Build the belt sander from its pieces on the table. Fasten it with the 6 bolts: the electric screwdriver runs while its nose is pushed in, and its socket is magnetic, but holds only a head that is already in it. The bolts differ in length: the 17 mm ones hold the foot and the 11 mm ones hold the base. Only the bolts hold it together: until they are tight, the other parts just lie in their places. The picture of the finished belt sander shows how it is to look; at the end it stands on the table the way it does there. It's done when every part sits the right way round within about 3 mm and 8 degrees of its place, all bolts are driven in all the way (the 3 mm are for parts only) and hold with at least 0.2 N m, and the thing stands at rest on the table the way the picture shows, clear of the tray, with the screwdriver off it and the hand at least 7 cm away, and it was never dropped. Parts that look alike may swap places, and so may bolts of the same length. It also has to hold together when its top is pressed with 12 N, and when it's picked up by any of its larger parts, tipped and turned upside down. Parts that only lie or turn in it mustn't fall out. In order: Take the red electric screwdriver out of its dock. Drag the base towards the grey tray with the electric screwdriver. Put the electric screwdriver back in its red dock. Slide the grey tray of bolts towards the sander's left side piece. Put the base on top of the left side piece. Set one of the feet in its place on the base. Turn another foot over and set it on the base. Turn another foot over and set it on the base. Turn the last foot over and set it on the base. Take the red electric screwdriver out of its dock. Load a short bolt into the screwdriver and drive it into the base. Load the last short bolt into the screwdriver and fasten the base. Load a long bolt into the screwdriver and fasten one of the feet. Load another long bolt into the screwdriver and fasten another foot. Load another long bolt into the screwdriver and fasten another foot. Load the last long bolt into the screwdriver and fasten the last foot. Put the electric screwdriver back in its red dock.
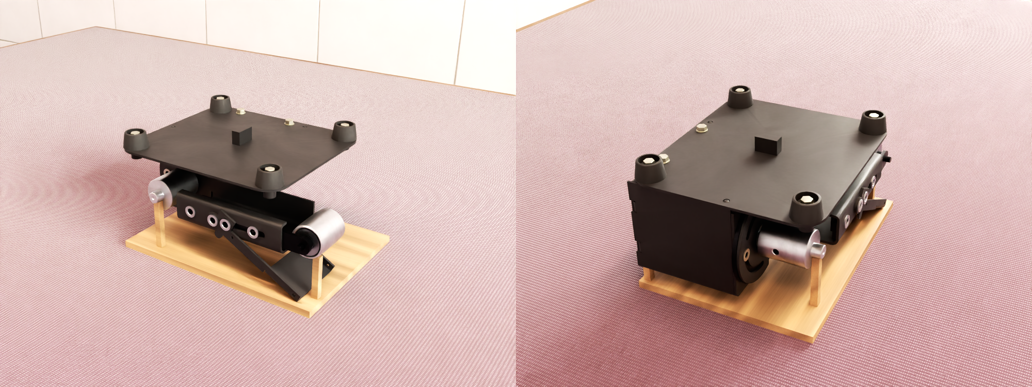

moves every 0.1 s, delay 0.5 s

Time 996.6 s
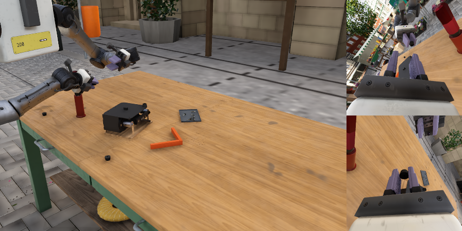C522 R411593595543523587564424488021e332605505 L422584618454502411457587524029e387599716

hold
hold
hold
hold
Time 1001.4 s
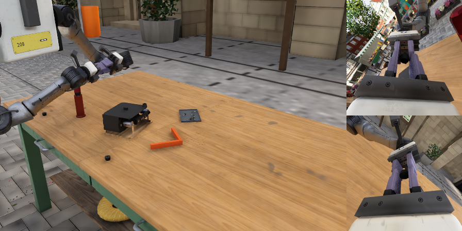C522 R416583605545500589563429468021e335609514 L416583605454501411455586524023e389603710

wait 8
R500501500500500500514
R500501500500500500511
hold
R500500500
hold
hold
hold
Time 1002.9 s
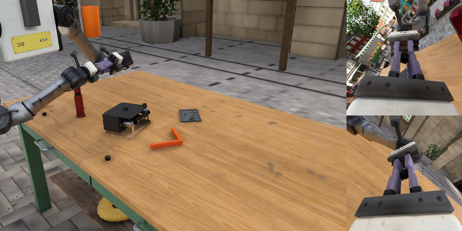C522 R416583605545500589563429468023e335609514 L416583605454501411456586524019e389603710

hold
hold
hold
hold
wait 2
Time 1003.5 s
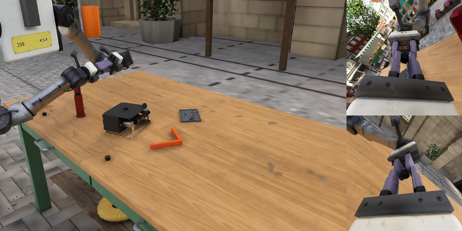C522 R416583605545500589563429468032e335609514 L416583605454501411455586524019e389603710

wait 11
R500500499 L500500501
R498500497 L502500504
R495500492 L505500508500500499500
R491501483498500501500 L511501512501500498500
R488502474495500502500 L518503511504500495500
R484505464489500505500 L525506498508500491500
R481508457484499508500 L530507482512501486500
R480512452478499510500 L529508466516502482500e549489472
R481514451475499512500 L526509457519503478500
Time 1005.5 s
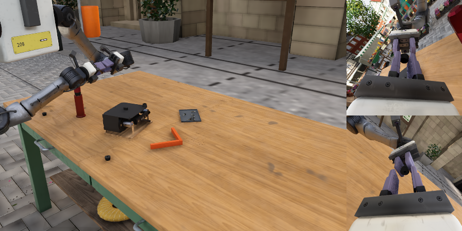C522 R414583602546501589563429468032e332608511 L418583609455502411457587524019e389602712

R481516450472499513500 L523511453522504476500
R482516449470499514500 L522513453523505476500
R482517447468499515500 L520513454524506475500
R481517446467499516500 L518514454525508475500
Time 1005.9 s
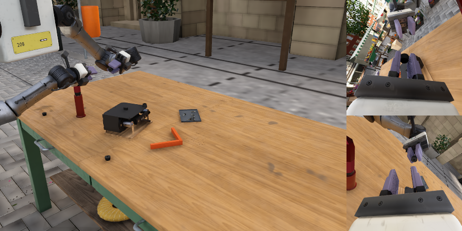C522 R407587586544524587570430484032e325599496 L429586603455524414473588539019e403598707

R480518447467498516500 L518514455526509476500
R481517448469498515500 L518514456526510478500
R481516448470498515500 L518514456526510479500
R480515447472498515500e500476487 L517516457525511481500
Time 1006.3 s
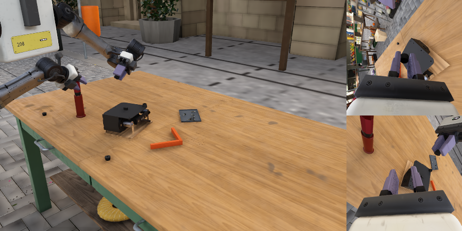C522 R399593565535564569582444511032e323584481 L438591584464563431505575566019e425591687

R480514447475499513500 L515521458523510484500
R482513450479499511500 L513525462520509487500
R485510462485499508500 L509528472516507490500
R490506475490499506500 L506528482512506493500
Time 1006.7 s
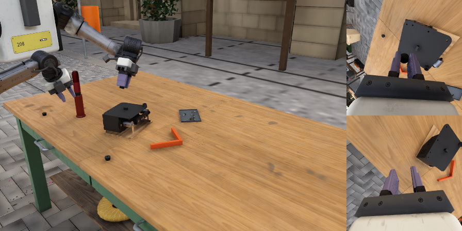C522 R391600543517593534590472532032e323572474 L446597566482592464534540585019e438580659

R496503489 L504522492506503496500
R500501496498500501500 L502513497502501499500
L500507500
L499504499
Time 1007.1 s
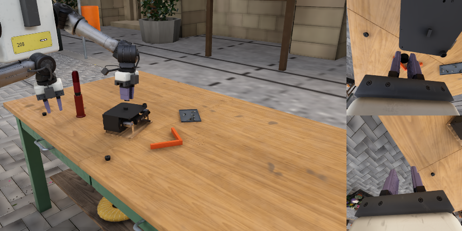C522 R384606523502600505592496538032e320565470 L452607550498600495550506587019e439572633

hold
hold
hold
hold
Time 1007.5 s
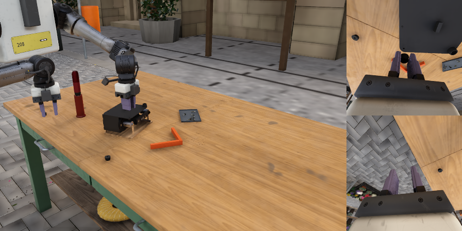C522 R383606520499600500592500538032e319564469 L453613548501600501552499585019e437572628

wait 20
L500502500
L499505500
L499509501
L499512501
L500513501
L499511500
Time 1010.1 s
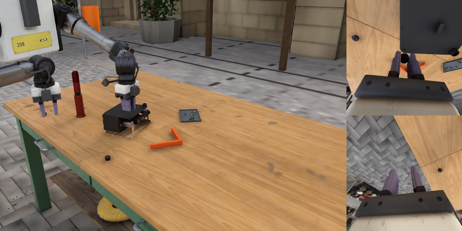C522 R383606520500600500592500538032e319564469 L453613548501600500552499585019e437572628

L499507500
L500504500
L501503500
hold
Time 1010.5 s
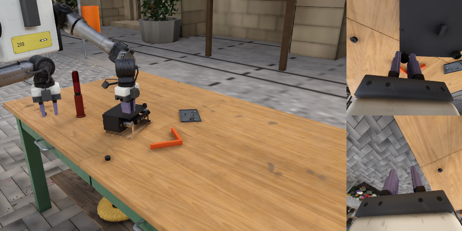C522 R383606520500600500592500538032e319564469 L452617548501600500552499585019e436574628

L500502500
hold
L500501500
hold
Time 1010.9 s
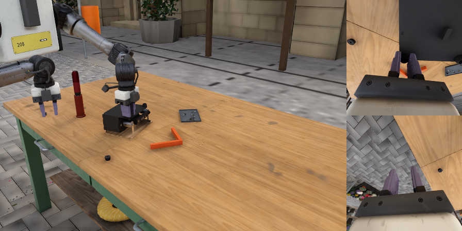C522 R383606520500600500592500538032e319564469 L452620548501600500552499585019e435575628

hold
hold
hold
hold
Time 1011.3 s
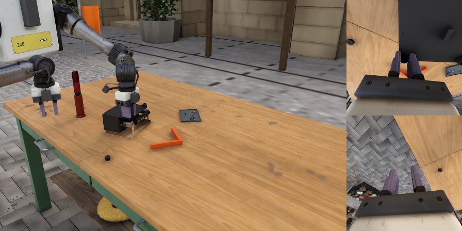C522 R383606520500600500592500538032e319564469 L452621548501600500552499585019e435575628

hold
L500500500500500500515
L500500500500500500512
hold
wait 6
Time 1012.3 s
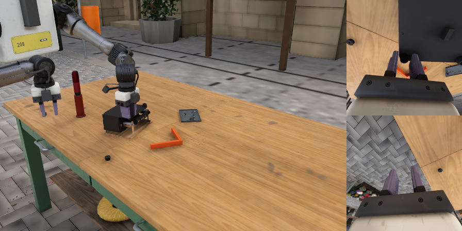C522 R383606520500600500592500538032e319564469 L452621548501600500552499585031e435575628

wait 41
R501500500500500500504
R507503498500501500500 L499496500
R516507495500502500500 L499491500
R529511491500505500500 L500481503
R541513487500507500500 L500473508
R549514486500509500500e531506511 L501471519
R551513485500511499500 L501474530
R550513485500512499500 L502482542
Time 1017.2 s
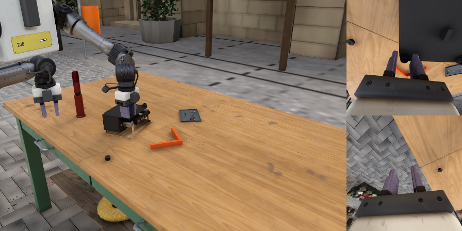C522 R386608519499600501593500537036e321565470 L452619548501600500552499585031e435575628

R549515485500512500500 L501490549
R549517485499512500500 L502497554
R549519485499512499500 L502501556e505502555
R545525485500511499500 L502503556
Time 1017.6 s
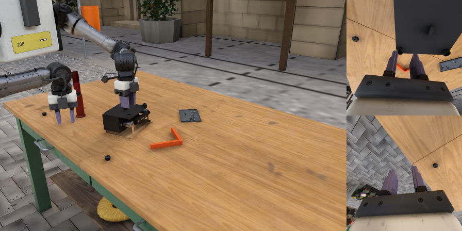C522 R405613514499600501597500525036e333568474 L452608555501600500552499585031e439572636

R538530486500509499500 L501504557
R525529491499507499500e522505518 L500503556
R514523495499504499500 L500503555
R506513497 L500501543
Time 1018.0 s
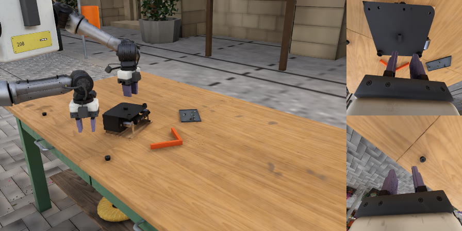C522 R425620508499600501600501508036e347571482 L453606576501600500552499585031e442574656

R502505499500501500500 L501499530
L501498514
hold
hold
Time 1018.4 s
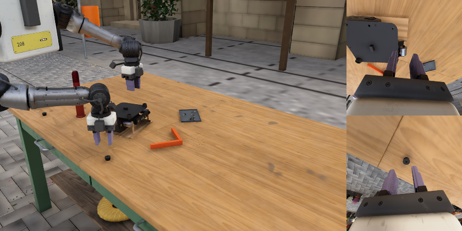C522 R436630504500600501600500498036e355573489 L453606596501600500552499585031e441573674

hold
hold
hold
hold
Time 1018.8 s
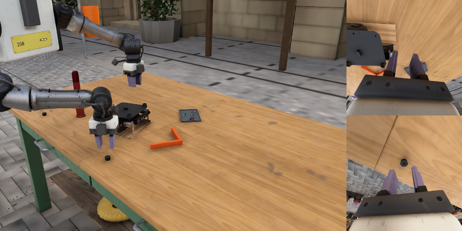C522 R437632504500600501600500497036e357574491 L453606607501600500552499585031e438571687

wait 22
R500503500
R500507500
R500514501
R500520501
R500521501
R500518501
R500514500
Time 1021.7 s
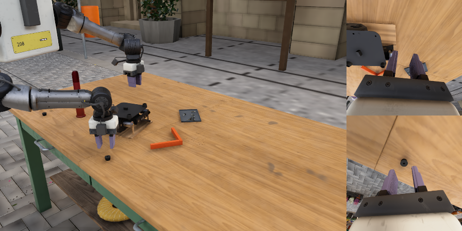C522 R437633503500600501600500497036e357574491 L453606607501600500552499585031e438571687

R499510499
R500506500
R500504500
hold
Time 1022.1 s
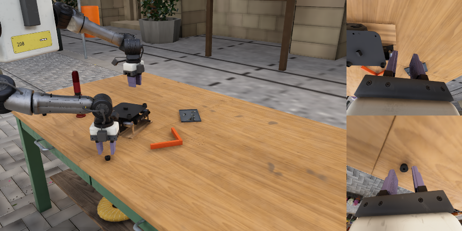C522 R437640504500600501600500497036e357577494 L453606607501600500552499585031e438571687

R500501500
hold
R500501500
hold
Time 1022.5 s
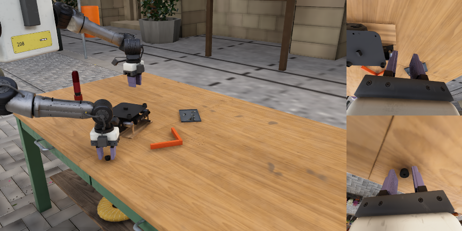C522 R437644504500600501600500497036e358579495 L453606607501600500552499585031e438571687

R500500500
hold
hold
hold
hold
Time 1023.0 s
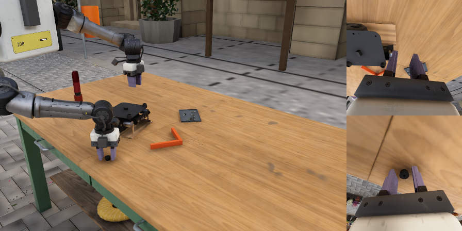C522 R437645504500600501600500497036e358579495 L453606607501600500552499585031e438571687

hold
hold
hold
hold
hold
hold
R500500500500500500464
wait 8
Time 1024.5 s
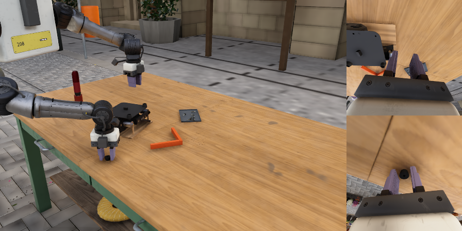C522 R437645504500600501600500497022e358579495 L453606607501600500552499585031e438571687

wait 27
L499499499499500500503
R500496500 L496497492496501500500
R500490500 L491495481492501501500
R499478501504497499500 L484490465483501502500
R498468501510492498500 L479486451474501503503
R496461503518485495500e486488480 L477484444467502504503
R493459507526480493500 L476483443462502504503
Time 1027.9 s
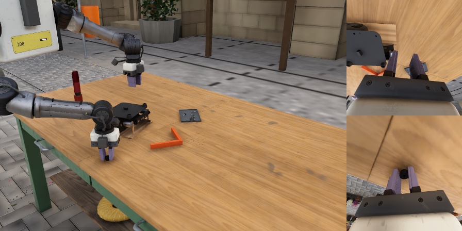C522 R437644504500600501600500497021e358579495 L452606606501600498552501585031e438572687

R491460510530477490500 L475481444459502504496
R489463512531477487500 L473480445457502504500
R489466513531478483500 L474479446457502504500e473536489
R489467512531479481500 L475479446458501504506
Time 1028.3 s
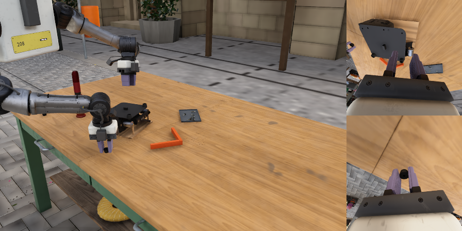C522 R436633505502599514600496508021e354575489 L445601588497594466554530579034e436578683

R489468512531480479500 L478480445460501503500
R489467512531483477500 L480483446463500503500
R488466513531486475500 L484486450469500502500
R489464514530488473500 L487490457477499501500
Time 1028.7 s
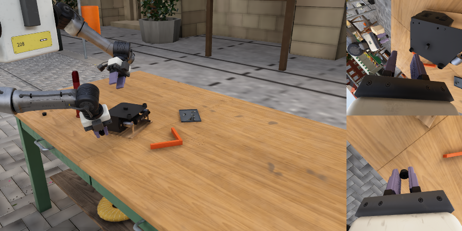C522 R432616509508583555590470532021e346575484 L435593566491560421553571547034e427591679

R490461517529490472500 L493494470486499501500
R492460519528493473500 L496498483493500500500
R494466518524496478500 L499500492
R497475515517498484500 L500501496
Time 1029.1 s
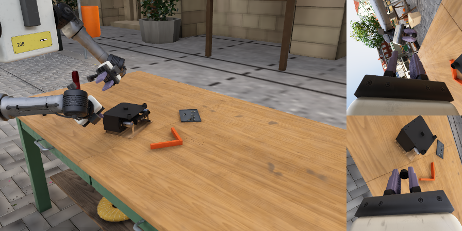C522 R427602514511549586566431531021e341581485 L426585544488513402550586506030e416604666

R499486509509499491500
hold
hold
R500501500501500500500
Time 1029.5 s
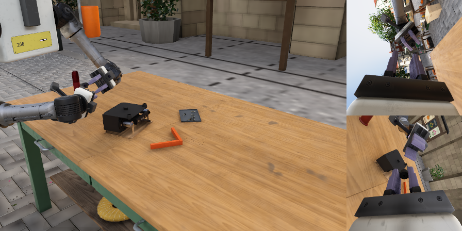C522 R423587521512509599533406504021e338589491 L424584535488500401550586494030e414606658

hold
hold
hold
hold
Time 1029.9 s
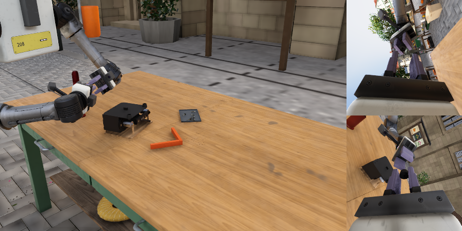C522 R423583523512500599525403497021e338592493 L424584535488500401550586494030e414606658

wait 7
L500499498
L499499494
L498498489
L497498484
L497498481
L497499482
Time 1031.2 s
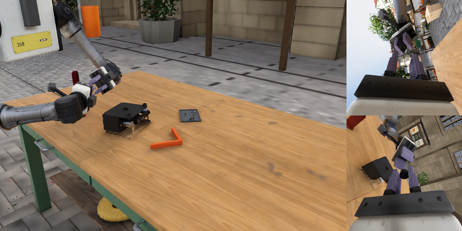C522 R423583523512499599525403496021e338592493 L424584535488500401550586494030e414606658

L498500485
L499500490
L499500493
L500500496
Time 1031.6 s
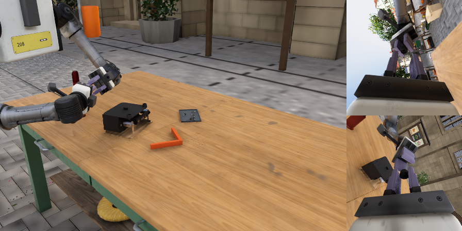C522 R423583523512499599525403496021e338592493 L424583530488500401550586494030e413606652

hold
L501500499
L500500499
L500500499
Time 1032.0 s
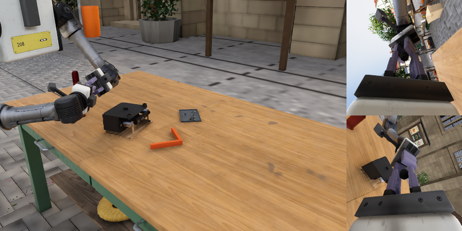C522 R423583523512499599525403496021e338592493 L423583524488500401550586494030e413605647

hold
hold
hold
hold
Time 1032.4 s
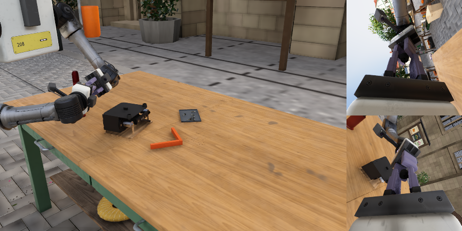C522 R423583523512499599525403496021e338592493 L423583523488500401550586494030e413605646

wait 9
L500500500500500500470
hold
hold
hold
hold
hold
hold
hold
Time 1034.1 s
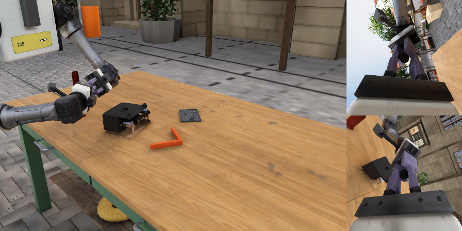C522 R423583523512499599525403496021e338592493 L423583523488500401550586494020e413605646

hold
hold
hold
hold
hold
hold
hold
R500500500500500500515
R500500500500500500512
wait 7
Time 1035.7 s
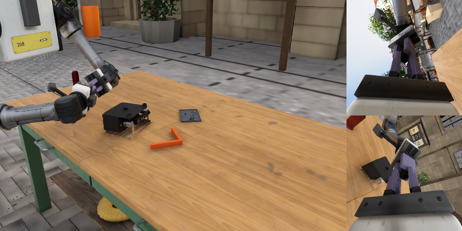C522 R423583523512499599525403496028e338592493 L423583523488500401550586494018e413605646

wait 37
R500500498 L500500503
R500500496 L501500508501500500500
R499500492e499495495 L503502517505500498500
R498500489 L504505525510500494500
R498500489 L503510529518502488500
R499500493 L502515529527504484500
R500500496 L502517528532505481500
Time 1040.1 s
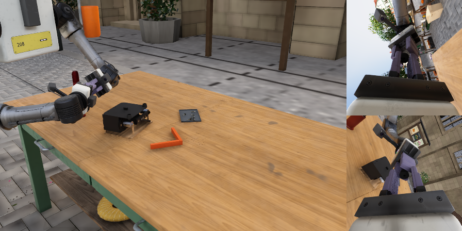C522 R423583522512499599525403496033e338592493 L423583524488500401550586494018e413605647

L502519526534506481500
L502520524535509481500
R499500500 L502521523536511482500
L502521523537512484500
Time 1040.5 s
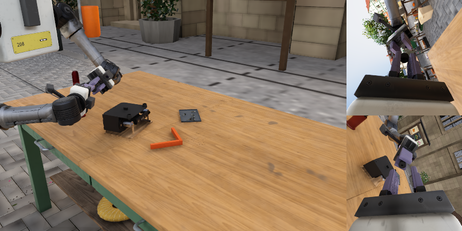C522 R422583518512499599525403496033e337590491 L424586534488520403559580509018e419602656

L502522525537513486500
L502523525537515488500
L502525524536516489500
L501525520532514492500
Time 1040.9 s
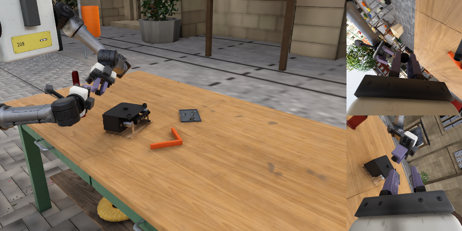C522 R422583518512499599525403496033e337590491 L425594544491565425579550534018e431589656

L500524515526512495500
L500519509517508497500
L499511504
L500505502
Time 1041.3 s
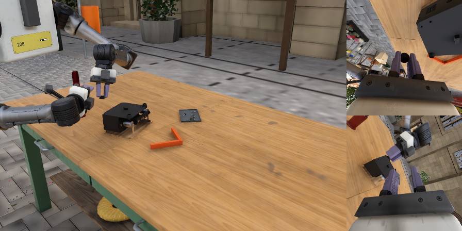C522 R422583518512499599525403496033e337590491 L425603554496595468593515535018e439578647

L500503501500500500500
L500502500
hold
hold
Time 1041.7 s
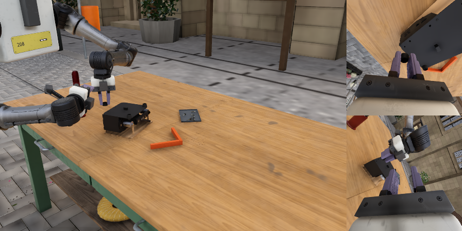C522 R422583518512499599525403496033e337590491 L426612560501600499597499523018e439575641

hold
hold
hold
hold
